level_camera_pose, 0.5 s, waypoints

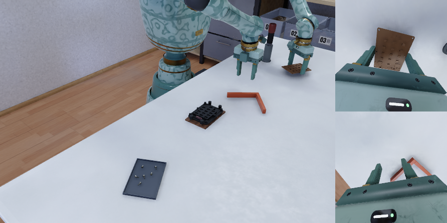R 335 614 1208, 4 100 2, 78 -2 -63, 55. L 614 657 1366, 0 100 0, -33 0 94, 82. Base. Camera 1446, 0 55 83, 100 0 0
R584654552504600502578498437055 L654664591500600500467500594082 B500500500

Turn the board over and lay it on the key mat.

R580632552536585539576498435024 L649646590491599490451504587073
